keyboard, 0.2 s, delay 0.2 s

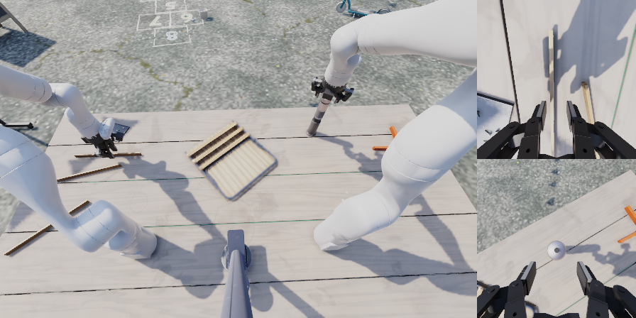R 334 558 618, 20 91 37, 88 0 -47, 63. L -545 763 507, 0 100 0, 4 0 -100, 32. Camera 811, 0 85 52, 100 0 0

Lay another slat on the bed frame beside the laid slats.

L> f2 s6
